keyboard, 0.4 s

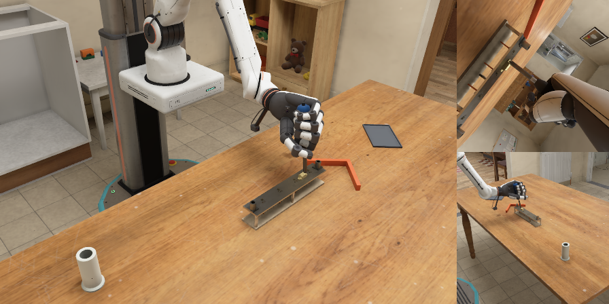R 187 539 838, -13 6 -99, 99 9 -13, 0, tips 49 92 145, 29 58 91, 8 55 94, -13 49 88, -29 46 85. Base. Camera 717, 1 55 84, 100 -1 0

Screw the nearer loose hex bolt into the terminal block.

> d13 f6 s13 i6 j6 little 1 1 0
